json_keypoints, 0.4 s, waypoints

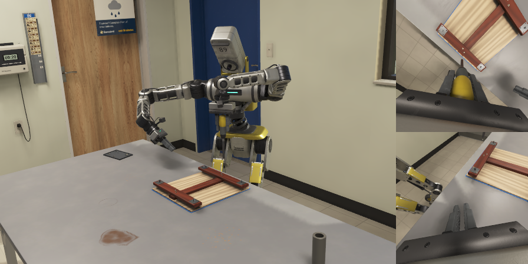R 403 -232 854, 0 75 -67, 98 15 16, 11. L 492 81 1008, 0 0 -100, 0 -100 0, 34. Base. Camera 2179 682 1529, -88 -38 -29, -38 92 -5
{"right": {"points": [403.1, -321.3, 934.4, 387.9, -234.0, 852.0, 417.8, -229.5, 857.0]}, "left": {"points": [492.0, 81.4, 1128.0, 492.3, 54.0, 1008.0, 492.3, 108.1, 1007.9]}, "base": [0.0, 0.0, 0.000]}

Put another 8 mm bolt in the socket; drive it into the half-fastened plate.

{"right": {"points": [381.1, -412.3, 941.9, 367.0, -354.0, 836.8, 395.7, -345.0, 842.4]}, "left": {"points": [551.5, 174.0, 1105.2, 551.9, 163.9, 985.3, 551.9, 183.9, 985.2]}}
